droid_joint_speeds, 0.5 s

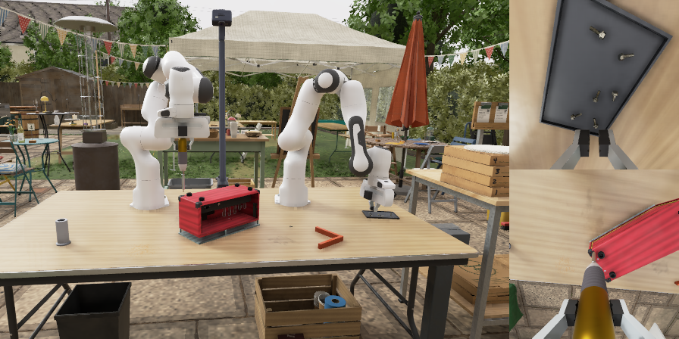R joints -21 -30 43 138 22 68 -178, 438 -171 1105, -2 0 -100, -11 99 0, 34. L joints -51 17 -1 153 15 14 33, 294 685 800, 2 -7 -100, 99 17 1, 10. Camera 1767 -81 1281, -97 14 -19, 13 99 2

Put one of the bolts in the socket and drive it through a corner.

[-0.01, 0.04, 0.01, 0.00, -0.01, -0.04, 0.00, 0.70, 0.00, 0.00, 0.00, 0.00, 0.00, 0.00, 0.00, 0.76]
